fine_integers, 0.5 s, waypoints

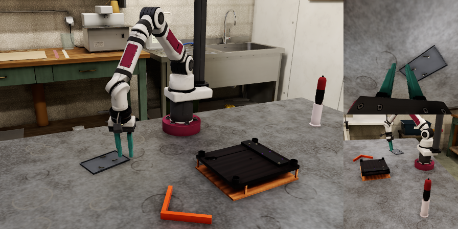R 239 -316 53, -16 9 -98, -45 -89 -1, 26. Camera 1182 -538 537, -87 36 -34, 38 92 0
23946,-31553,5276,-29973,7115,2688,2610

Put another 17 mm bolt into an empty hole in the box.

19447,-34756,4508,-26134,15401,2437,2610
